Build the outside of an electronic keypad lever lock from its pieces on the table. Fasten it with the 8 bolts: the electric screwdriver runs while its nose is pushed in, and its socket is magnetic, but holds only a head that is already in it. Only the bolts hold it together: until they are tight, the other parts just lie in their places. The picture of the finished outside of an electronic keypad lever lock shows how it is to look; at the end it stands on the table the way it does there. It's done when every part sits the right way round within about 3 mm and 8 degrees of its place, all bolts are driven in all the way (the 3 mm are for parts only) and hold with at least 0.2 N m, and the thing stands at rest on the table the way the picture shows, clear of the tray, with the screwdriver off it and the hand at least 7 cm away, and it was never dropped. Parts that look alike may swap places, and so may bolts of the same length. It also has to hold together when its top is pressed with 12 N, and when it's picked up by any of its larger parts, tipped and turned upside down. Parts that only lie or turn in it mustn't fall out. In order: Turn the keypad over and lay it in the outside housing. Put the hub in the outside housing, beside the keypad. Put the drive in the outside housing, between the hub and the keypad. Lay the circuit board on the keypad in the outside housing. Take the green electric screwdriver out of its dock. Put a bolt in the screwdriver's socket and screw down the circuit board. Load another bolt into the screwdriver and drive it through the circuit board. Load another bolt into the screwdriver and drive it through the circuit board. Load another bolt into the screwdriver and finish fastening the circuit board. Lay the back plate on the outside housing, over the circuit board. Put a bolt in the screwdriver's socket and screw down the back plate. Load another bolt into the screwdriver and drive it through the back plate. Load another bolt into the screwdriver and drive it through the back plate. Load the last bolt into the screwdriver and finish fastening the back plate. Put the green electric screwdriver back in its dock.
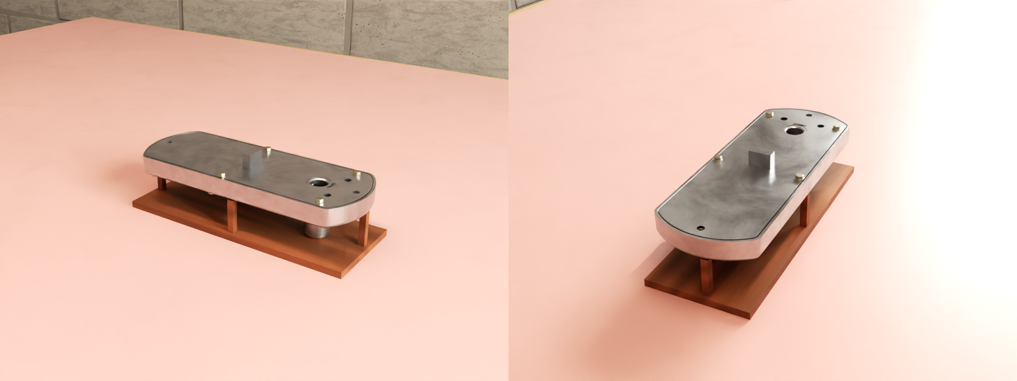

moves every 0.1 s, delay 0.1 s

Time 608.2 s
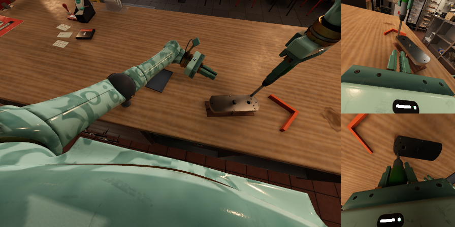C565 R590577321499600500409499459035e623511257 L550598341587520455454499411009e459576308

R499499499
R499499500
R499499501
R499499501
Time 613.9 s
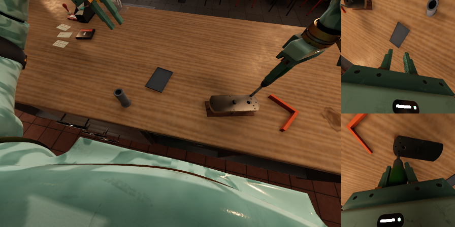C565 R590578321500600500409500459035e623511258 L456556356543590495410543510030e397546310

hold
hold
R501503500
hold
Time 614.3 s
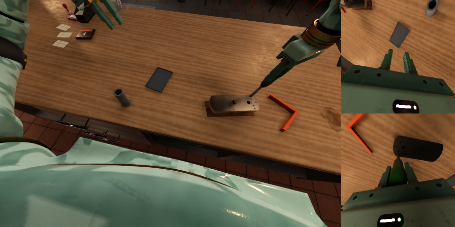C565 R590578321500600500409500458035e623511258 L456556356543590495410543510030e398546310

hold
hold
hold
hold
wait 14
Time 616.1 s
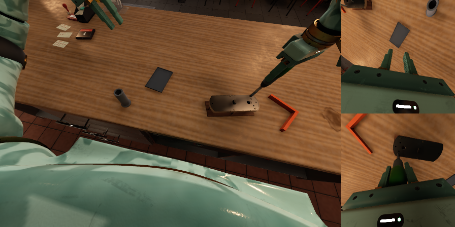C565 R590578321500600500409500459035e623512258 L456556356543590495410543510030e398546310

hold
hold
R500502499
R500500499500499500500
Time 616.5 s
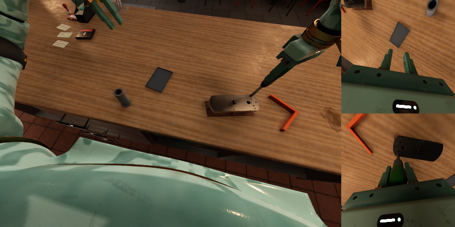C565 R590578321500600500409500459035e623512258 L456556356543590495410543510030e398546310

R500499499500498500500
R500499499500498500500
R500499499500498500500
R500498499
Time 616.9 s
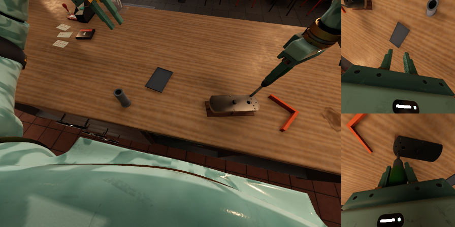C565 R590578321500600500410500457035e623511257 L456556356543590495410543510030e397546310

R500497499
R500496499 L499499499
hold
R500496499
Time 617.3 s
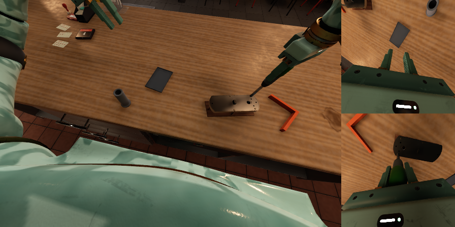C565 R590577320500600500410500457035e623511257 L456555356543590495410543510030e397546310

hold
R499498500
hold
hold
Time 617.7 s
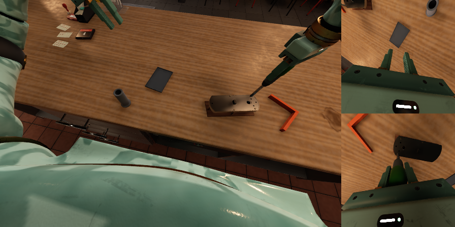C565 R590577321500600500410500457035e623511257 L456555356543590495410543510030e397546310

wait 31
R500497499
R500495499
R500490499
R500484500
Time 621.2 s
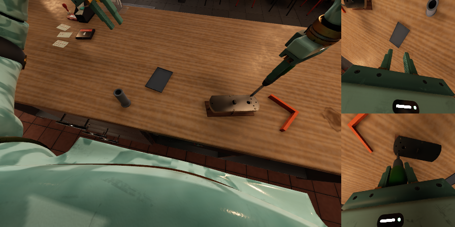C565 R590576321500600500410500456035e623511257 L456556356543590495410543510030e397546310

R500482500
R500482499
R500485499
R500490500
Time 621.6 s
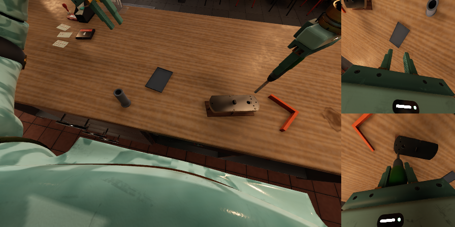C565 R590569321500600500410500456035e622508256 L456556356543590495410543510030e397546310

R500495499
hold
hold
hold
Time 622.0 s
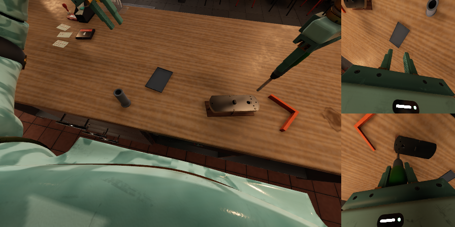C565 R590567321500600500410500457035e622506256 L456556356543590495410543510030e397546310

hold
B500501500
B500509500
B500523500
R496498500500500500500 B500535500
R495497501 B500543500
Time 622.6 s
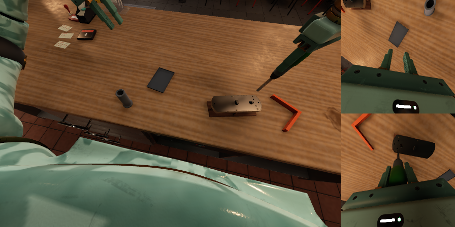C565 R590567321499600500410500457035e621507256 L456555356542591495410543510030e396546310

B501546500
B501544499
B500536500
B500523500
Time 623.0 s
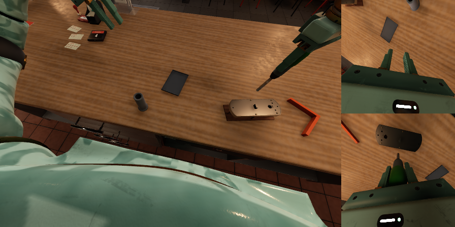C565 R590567321500600500410500457035e622507256 L456556356543590495410543510030e398546310

hold
hold
hold
hold
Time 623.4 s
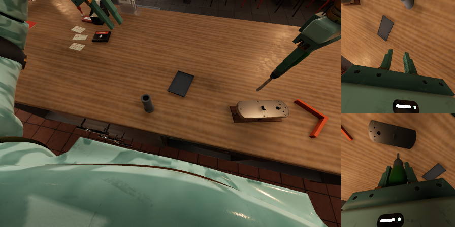C565 R590567321500600500410500457035e622507256 L456555356543590495410543510030e397546310

R498498499
hold
hold
hold
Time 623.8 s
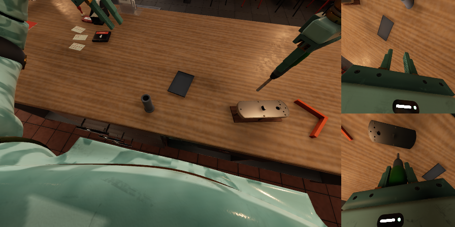C565 R590567321500600500410500457035e622507256 L456556356543590495410543510030e397546310

hold
hold
hold
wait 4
R496498499500498500500
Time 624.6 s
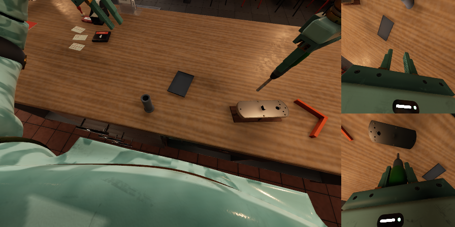C565 R590567321500600500410500457035e622507256 L456556356543590495410543510030e397546310

R491498499500496500500
R482497498500492500500
R474496497500487500500
R464495497500482500500
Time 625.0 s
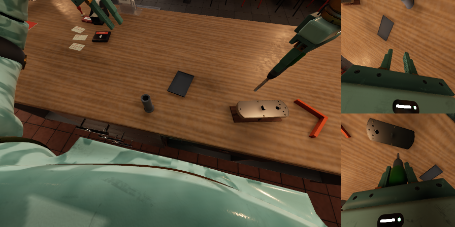C565 R585566320500600500413500451035e621506257 L456556356543590495410543510030e397546310

R456494497500479500500
R451494496500477500500
R450494495500476501500
R449494496500475501500
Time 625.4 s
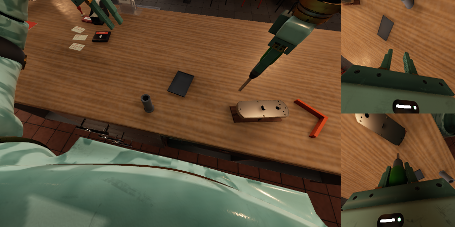C565 R567565319500600500433500426035e614504265 L456556356543590495410543510030e397546310

R449494497500475501500
R449493497501476500500
R449493496501476500500
R449494496500475501500
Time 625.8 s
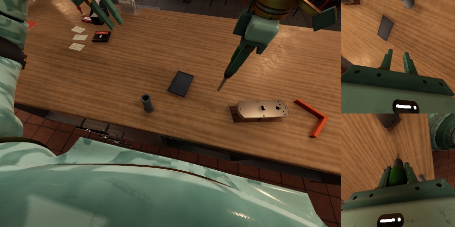C565 R544562318500600500465500406035e603502275 L456556356543590495410543510030e397546310

R449494496500475501500
R450494496500476500500
R450494497500476500500
R450494497500476501500
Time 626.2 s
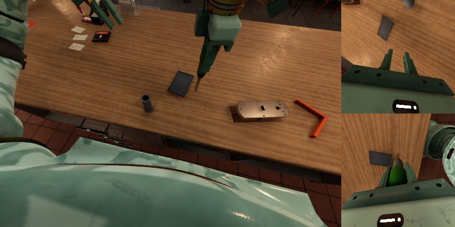C565 R521560316500600499503499400035e586502285 L456556356543590495410543510030e397546310

R449494496501475501500
R449494496501475501500
R449494496501476501500
R452496497501477500500
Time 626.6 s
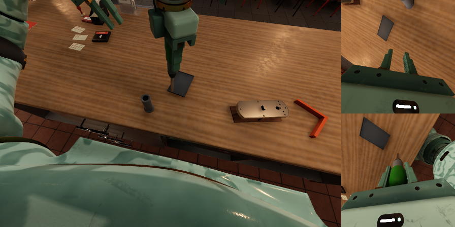C565 R499558315500600499541499409035e567505291 L456556356543590495410543510030e397546310

R457499497501479500500
R465502498500483501500
R475505499500488501500
R485507500501493500500
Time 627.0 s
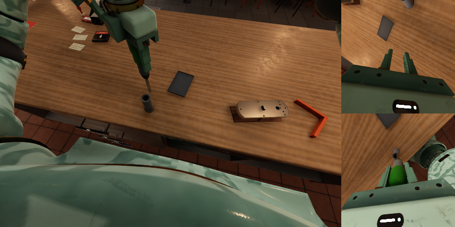C565 R481558313500600499566499424035e549509292 L456556356543590495410543510030e397546310

R493507500501497500500
R498504500
R500502500
R501500500500500500500
